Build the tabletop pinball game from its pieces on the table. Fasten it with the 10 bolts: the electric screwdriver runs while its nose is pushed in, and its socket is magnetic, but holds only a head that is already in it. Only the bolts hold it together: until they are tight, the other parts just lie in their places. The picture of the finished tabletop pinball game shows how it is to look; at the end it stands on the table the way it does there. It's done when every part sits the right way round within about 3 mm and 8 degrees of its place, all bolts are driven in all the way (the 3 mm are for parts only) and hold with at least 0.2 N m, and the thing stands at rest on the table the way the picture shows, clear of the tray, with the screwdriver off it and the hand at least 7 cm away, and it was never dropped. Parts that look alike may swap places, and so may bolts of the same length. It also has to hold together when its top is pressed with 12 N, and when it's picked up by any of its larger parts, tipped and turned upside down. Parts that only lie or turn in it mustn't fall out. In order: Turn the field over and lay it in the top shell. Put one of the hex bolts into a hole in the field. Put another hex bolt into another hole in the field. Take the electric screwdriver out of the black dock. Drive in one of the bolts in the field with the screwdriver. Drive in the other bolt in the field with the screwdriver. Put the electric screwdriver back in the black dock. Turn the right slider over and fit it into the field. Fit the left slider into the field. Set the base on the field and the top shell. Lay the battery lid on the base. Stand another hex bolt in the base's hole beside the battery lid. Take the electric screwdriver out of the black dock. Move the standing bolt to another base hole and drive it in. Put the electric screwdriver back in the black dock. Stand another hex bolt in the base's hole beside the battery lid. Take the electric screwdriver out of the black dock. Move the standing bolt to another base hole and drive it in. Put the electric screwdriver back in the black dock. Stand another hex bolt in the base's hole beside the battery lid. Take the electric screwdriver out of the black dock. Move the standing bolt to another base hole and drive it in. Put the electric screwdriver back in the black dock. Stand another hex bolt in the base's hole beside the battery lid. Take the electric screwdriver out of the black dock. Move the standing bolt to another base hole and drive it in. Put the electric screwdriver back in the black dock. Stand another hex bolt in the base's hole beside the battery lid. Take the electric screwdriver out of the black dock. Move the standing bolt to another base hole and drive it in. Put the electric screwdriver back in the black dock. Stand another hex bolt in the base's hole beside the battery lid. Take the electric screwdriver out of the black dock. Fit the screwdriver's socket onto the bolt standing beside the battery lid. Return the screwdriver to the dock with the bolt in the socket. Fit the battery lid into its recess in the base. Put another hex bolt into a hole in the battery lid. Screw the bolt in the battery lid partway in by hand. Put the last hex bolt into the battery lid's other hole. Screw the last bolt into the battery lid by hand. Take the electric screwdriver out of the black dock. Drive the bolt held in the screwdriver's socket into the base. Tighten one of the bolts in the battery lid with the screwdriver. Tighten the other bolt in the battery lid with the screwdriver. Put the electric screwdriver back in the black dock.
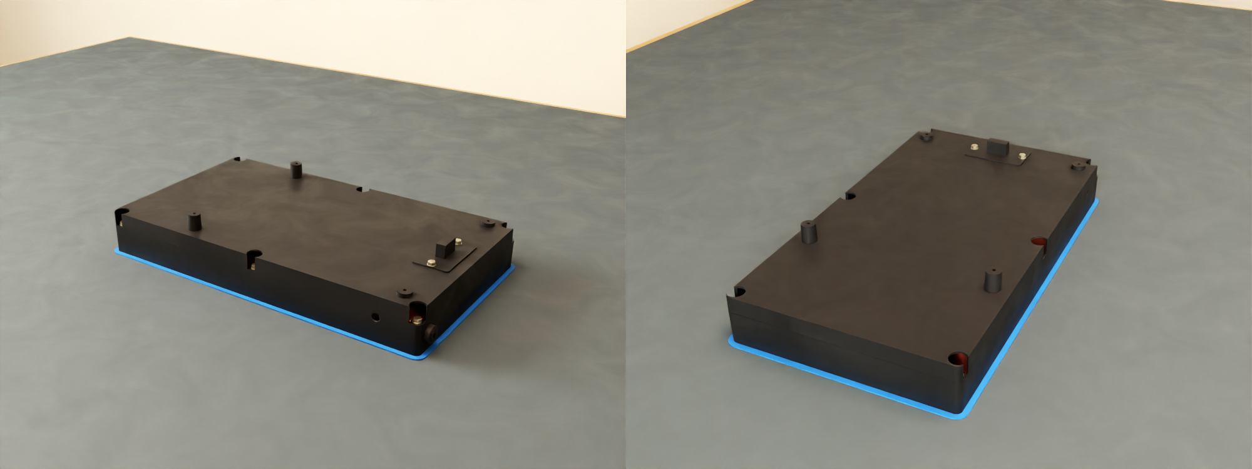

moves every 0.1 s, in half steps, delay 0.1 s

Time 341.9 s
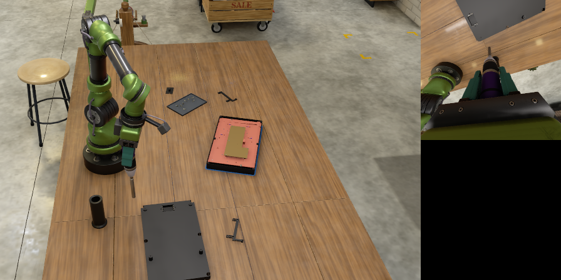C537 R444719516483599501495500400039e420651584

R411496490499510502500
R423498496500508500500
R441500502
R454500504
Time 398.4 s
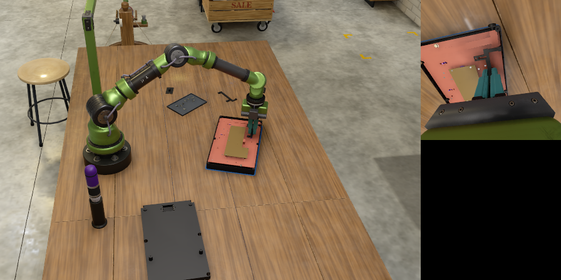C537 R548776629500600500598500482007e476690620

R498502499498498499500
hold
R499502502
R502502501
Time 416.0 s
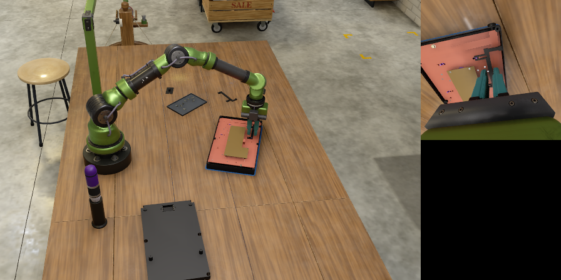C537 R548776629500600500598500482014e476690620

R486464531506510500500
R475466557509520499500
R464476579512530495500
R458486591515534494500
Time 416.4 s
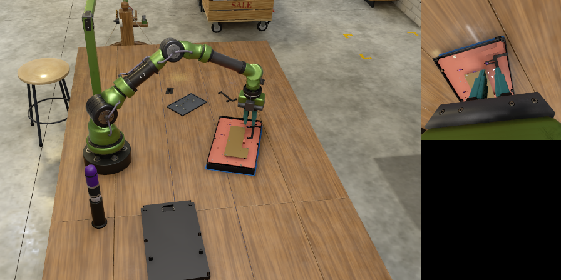C537 R544769637501600505596500472020e472686622

R457492600515536494500
R458496602515536494500
R459498600513536492500
R461500595514536490500
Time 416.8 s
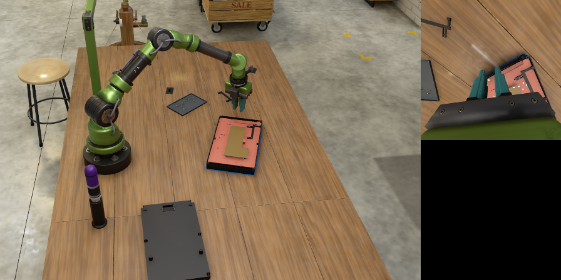C537 R534767659509599514585500447020e462680629

R459500594514536490500
R459502594511534491500
R466504586509530490500
R473508571508526490500
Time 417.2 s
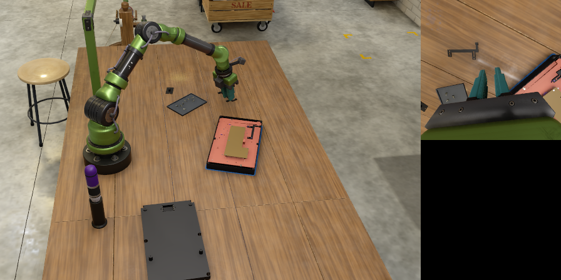C537 R525767680520596520568501427020e451678638

R479514552506520494500
R486520536504514495500
R494522517
R499520504
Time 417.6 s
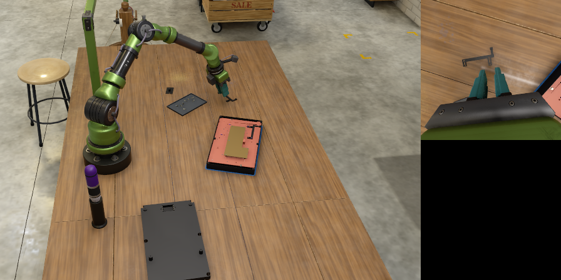C537 R521771690528594520558500418020e444681646

R500512500
hold
hold
hold
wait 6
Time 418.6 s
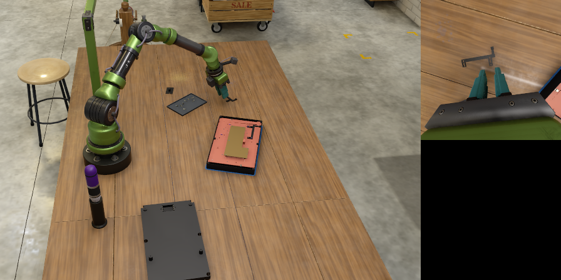C537 R521773690528594520558500418020e444682647

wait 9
R506504502500502500503
R517512507
R525518514
R530522518
R526524517500500500495
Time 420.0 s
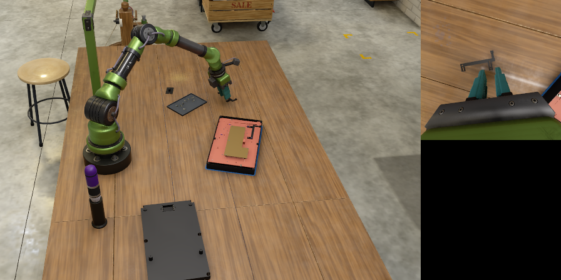C537 R524775692528594520557500418023e447686648

R513522511
R503518503
R501510503503500499505
R500506500
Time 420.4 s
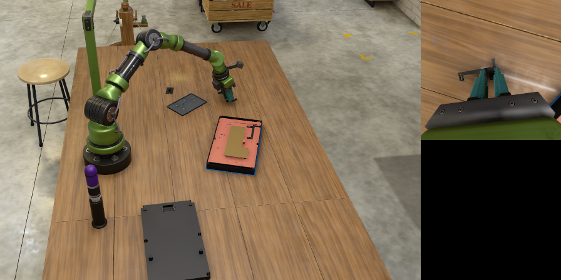C537 R528780695528594520557500418018e450692650

R500502500500500500500
hold
hold
hold
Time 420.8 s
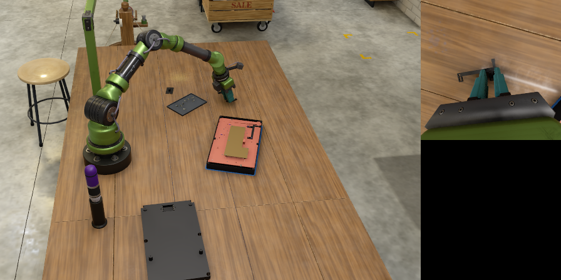C537 R528781695528594520557501418018e451692650

hold
hold
hold
hold
hold
hold
R500498500
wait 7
R500500500500500500493
hold
hold
hold
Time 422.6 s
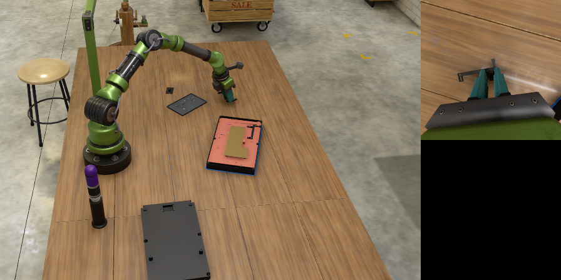C537 R528781695528594520557501418018e450692650

R500500500500500500496
hold
R500500500500500500497
hold
R500500500500500500497
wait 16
R500496500
R500484500
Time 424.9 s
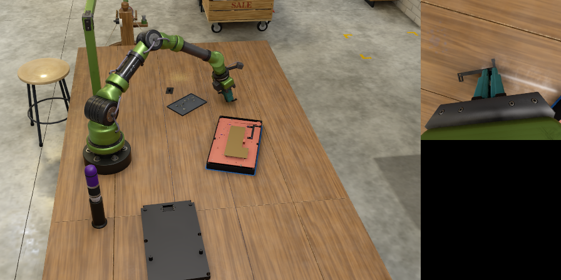C537 R528781695528594520557501418008e450692650

R497470495500496500500
R490460480500488500500
R479460460500480500500
R469466440500468500500
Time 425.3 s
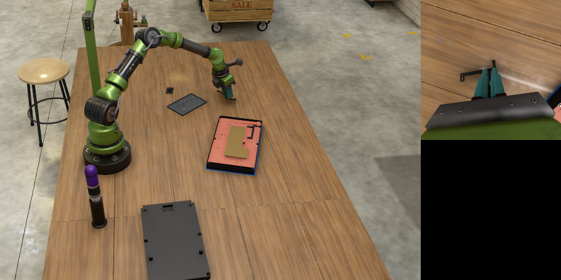C537 R527775693527594521560500420008e449687647

R460474424500458500500
R455482418499454502500
R452488415497452501500
R453496413499452502500
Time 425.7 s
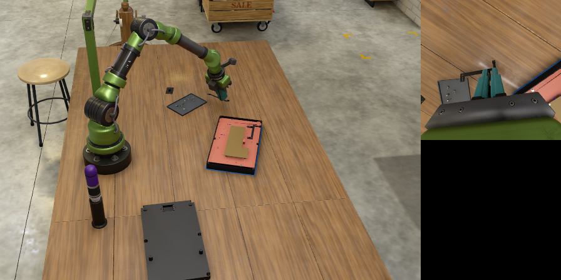C537 R519769677521594528580500440008e449672633

R453502411500452500500
R451504411500452500500
R451508412499452502500
R454514416499454502500
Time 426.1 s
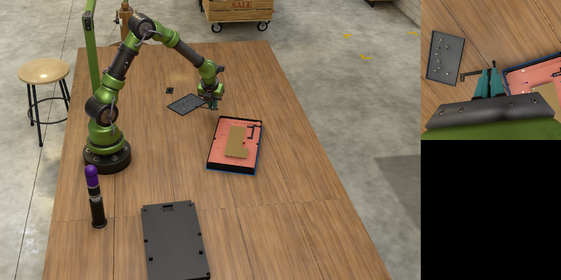C537 R508768658510594533596499473008e449663616

R459520419499458502500
R465524432499464502500
R474528445499472502500
R483534463499482502500
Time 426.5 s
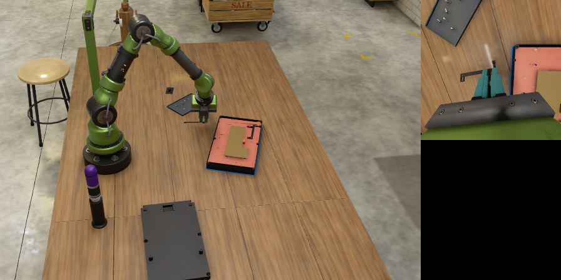C537 R500772641499594535600500504008e450660606

R492536479498490499500
R497530491498494499500
R499520497
R500510500
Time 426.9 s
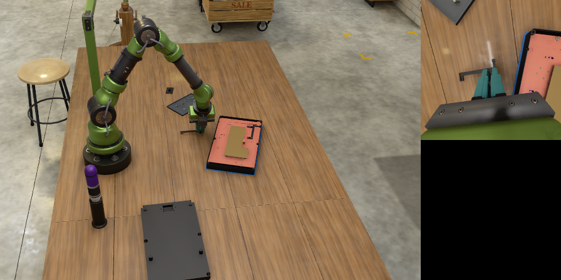C537 R497779635495594534599500514008e455663605

hold
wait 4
R500500500500500500512
hold
hold
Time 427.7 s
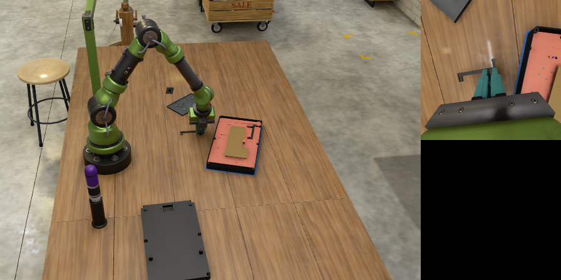C537 R497781635495594533599500515008e455663605

hold
hold
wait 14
R500498500
R500488500500498500500
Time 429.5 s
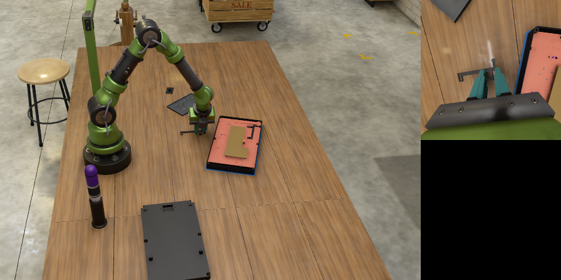C537 R497781635495594533599500515020e455663605

R497476501500496500500
R496478501500484500500
R496486501498468499500
R494494498496456499500
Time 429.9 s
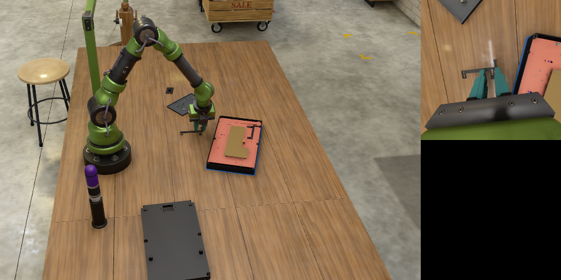C537 R496777635492594533597500523020e453662604

R490498497496446499500
R490496499496442499500
R492496499496442499500
R492498499497442497500
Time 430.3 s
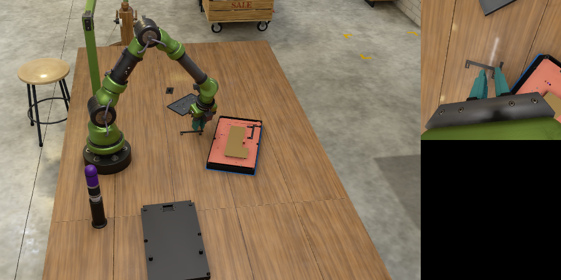C537 R495775635482595524580500560020e455663605

R492500499497442497500
R492498498497442497500
R492498498499442497500
R492498498499442496500
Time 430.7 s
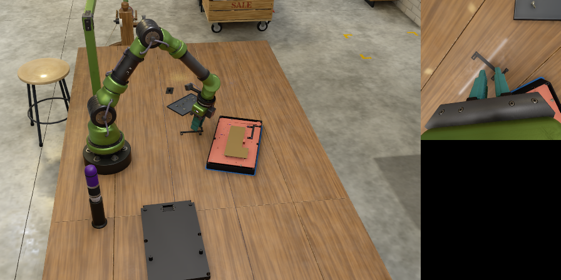C537 R493775634476596512546500589020e456664606

R495500496497442495500
R494500498499442496500
R494500498499442496500
R494498498499442496500
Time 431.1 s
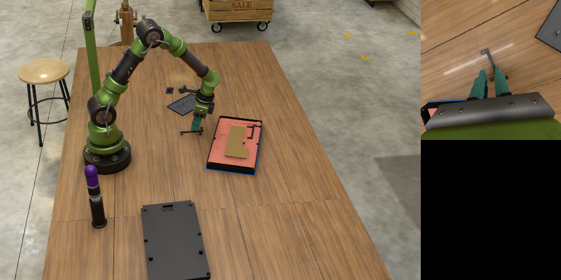C537 R492775634476597501503500600020e456664607

R496498499499442496500
R496498499501442496500
R496498499501442496500
R496498499501442496500
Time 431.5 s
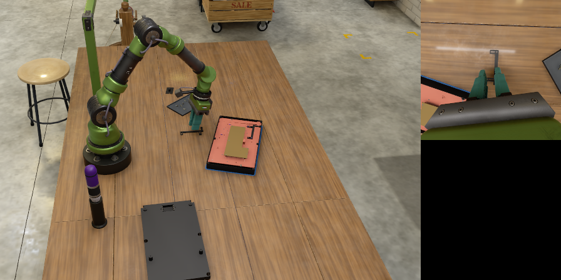C537 R491775634481598491459500591020e455664608

R496498501503442497500
R496498501503444497500
R498498499503444497500
R498498499503442497500
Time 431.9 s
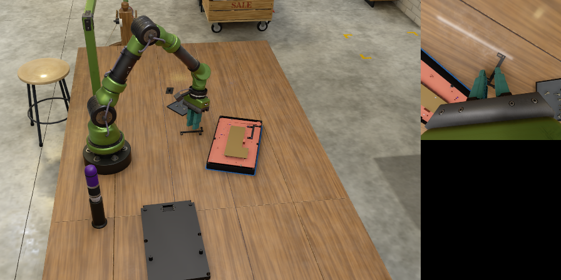C537 R490774634489598487424500565020e453662608

R497498501503442499500
R497498501503442499500
R496498501504442499500
R497498501504442499500
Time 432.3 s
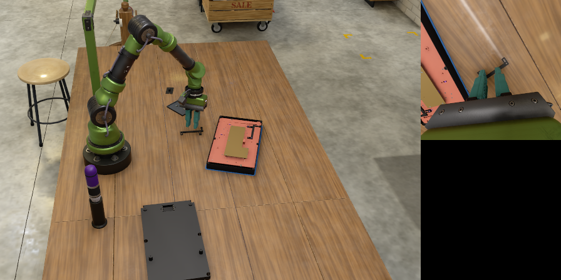C537 R489774634497599486403501525020e451661606

R497498503504442499500
R497498503504442499500
R495498503504442501500
R495498503504442501500
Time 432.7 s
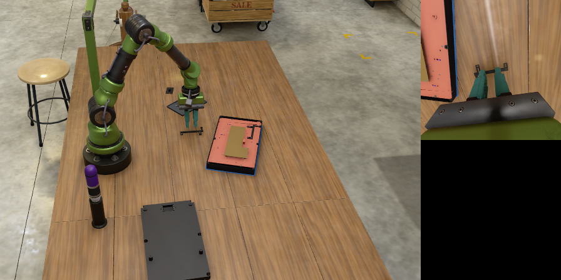C537 R489773634503599489402501481020e449659604

R495498503504442501500
R495498503504442501500
R495498503503442503500
R494498504503442503500
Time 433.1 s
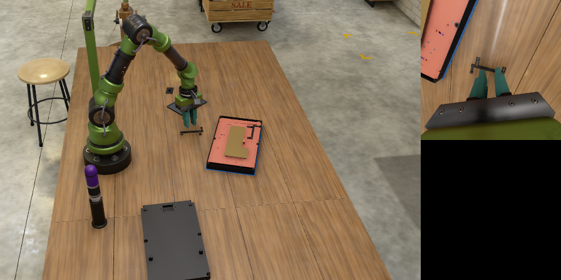C537 R487773635506600494420501440020e448658601

R492498504503442503500
R493498502503442503500e506500477
R496496501503442505500
R496496501503442505500
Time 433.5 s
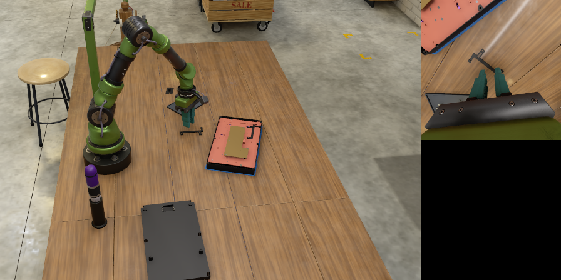C537 R486772635505600498454501411020e448658597

R493498502501442504500
R493500502501448504500
R495498503501454504500
R495500503501460503500
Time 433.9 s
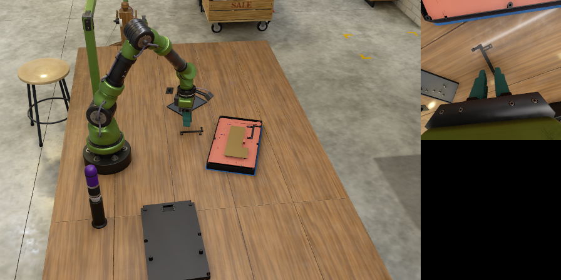C537 R485772636502600500493500400020e450659593

R496506501499468502500
R498514499499480502500
R499520502
R499516502500498500500
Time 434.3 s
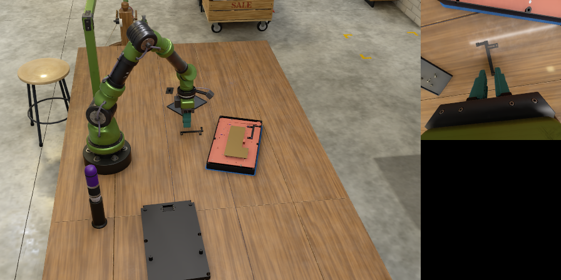C537 R484774636500600500514500401020e452660592

hold
hold
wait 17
R504504499500500500496
R511512499
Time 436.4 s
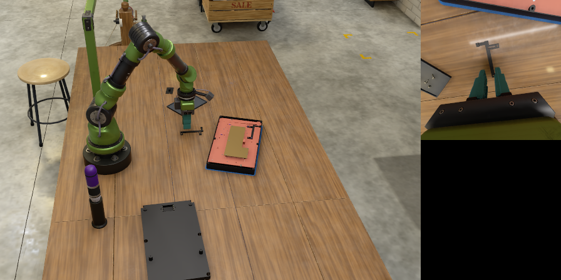C537 R484775636500600500514500401020e454661592

R517518499
R517522499500500500506
R511522499
R502520501
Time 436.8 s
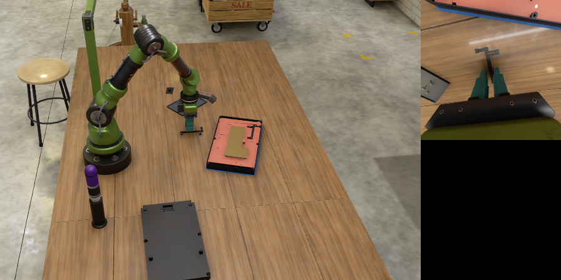C537 R487779636500600500514500401016e458663593

R498514499
R496508499
R498504499
hold
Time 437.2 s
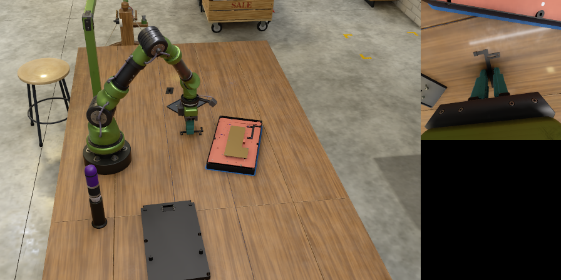C537 R487782636500600500514500401016e460665594

hold
hold
hold
hold
hold
hold
hold
hold
R500502500
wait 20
R500500500500500500493
hold
hold
hold
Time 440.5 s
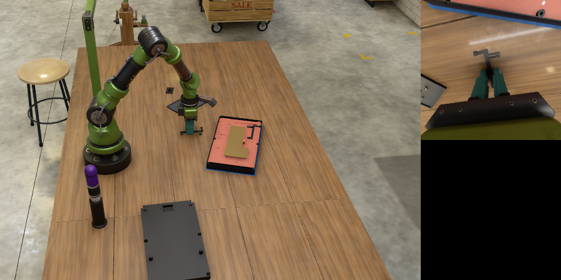C537 R487782636500600500514500401013e460665594

R500500500500500500497
hold
hold
hold
R500500500500500500497
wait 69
R500498500
R500484500
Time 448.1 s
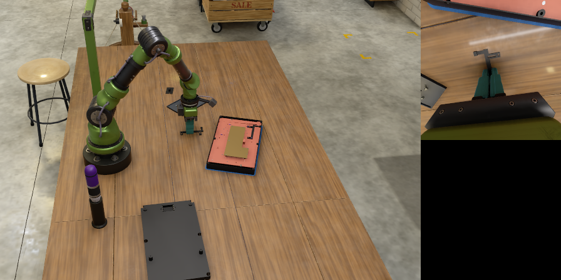C537 R487782636500600500514500401007e460665594

R502470501500504500500
R504464501500516500500
R508464501500530500500
R511472499500544500500
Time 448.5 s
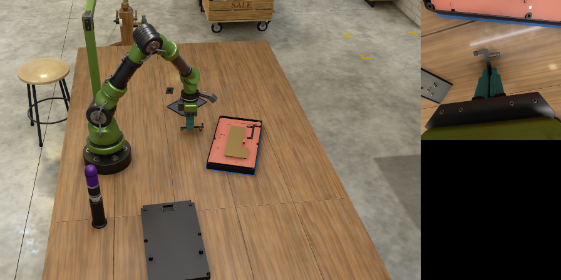C537 R487776636500600500506500400007e456662593

R511482499500554500500
R513488500500556500500
R513490498500558500500
R511490497500558500500
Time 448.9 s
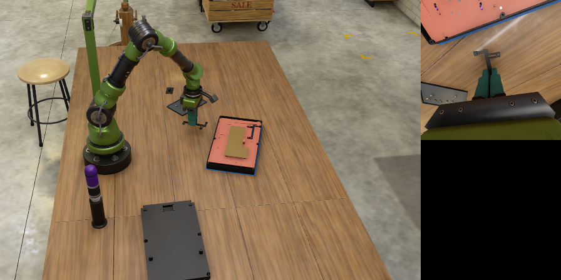C537 R490772636500600500466501406007e453660593

R513492500500556500500
R513494500500556500500
R513494500500558500500
R513494500500558500500
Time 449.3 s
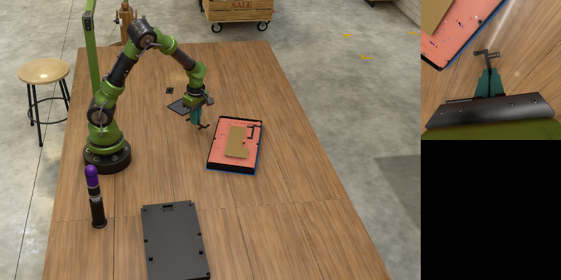C537 R493770636500600500429501429007e452660595

R511496499500558500500
R511498497500558500500
R513498498500558500500
R513498498500556500500
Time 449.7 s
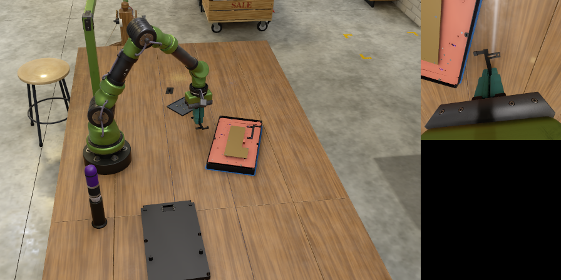C537 R496769635501600500406501467007e451660597

R513500498500556500500
R513500500500558500500
R513500500501558498500
R513500500501558498500
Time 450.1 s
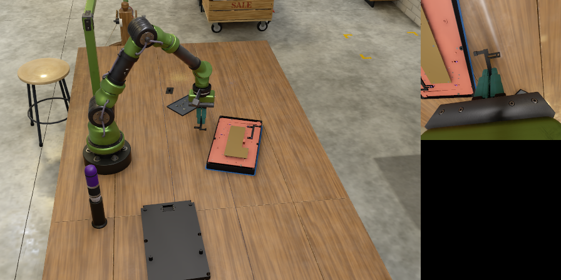C537 R499769635501600500401501511007e452660599

R513498498500558500500
R513498500500558500500
R513500500500556500500
R513500498500556500500
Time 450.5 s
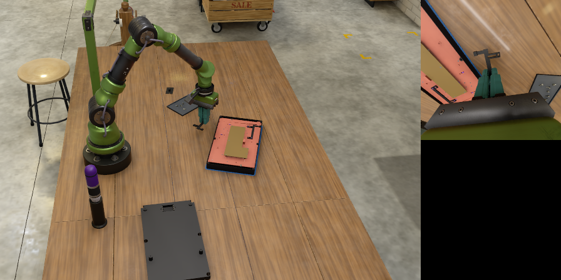C537 R502769635501600500415501552007e452661602

R513500500500558500500
R513500500500558500500
R511500499500558500500
R511500499500558500500
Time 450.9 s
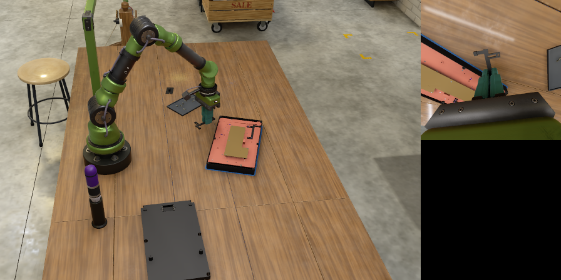C537 R504769635501600500445501584007e452661604

R513500500500558500500
R513500500500558500500
R513500498500556500500
R513498498500556500500
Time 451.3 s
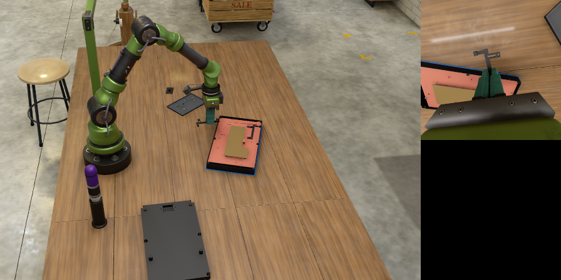C537 R507769635501600499487501599007e453662607

R513500498500558500500
R513502500500558500500
R513500500500558500500
R513500500500558500500
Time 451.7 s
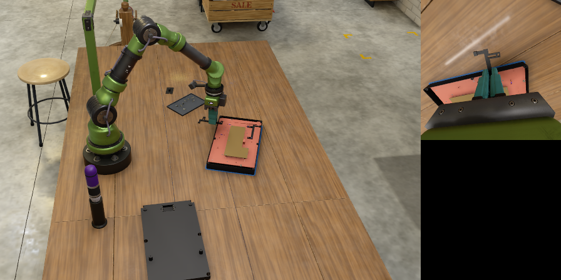C537 R510769635500600499530501595007e454663609

R513500500500556500500
R513502500500556500500
R513502500500558500500
R513502498498558499500
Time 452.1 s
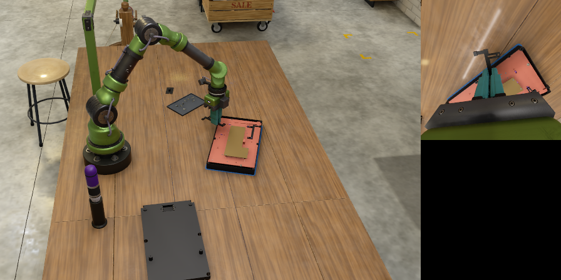C537 R513769634499600499568501573007e454665612

R511502499500558500500
R511502499501558498500
R513502500501556498500
R515502499500556500500
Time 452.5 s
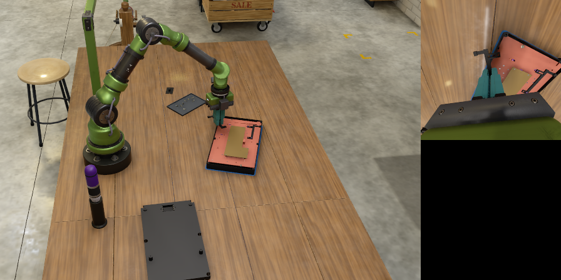C537 R515770634500600499593500537007e455666616

R513502498500556500500
R511504499500550500500
R508506501500542500500
R508510501500534500500
